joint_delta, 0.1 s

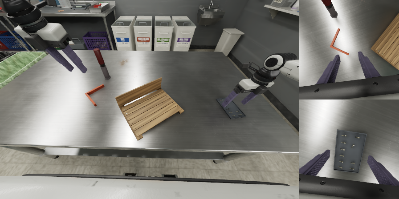R joints 79 62 -86 70 87 -84 -2, 508 -479 44, -1 0 -100, 18 -98 0, 116. L joints 103 58 -82 94 93 -98 26, 514 329 255, 20 -4 -98, -17 -98 1, 56. Torso joints 302. Base. Head 2 51. Camera 146 2 506, 63 2 -78, 3 -100 0

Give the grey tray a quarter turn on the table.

R478497499495497524498500 B500500500 E500500
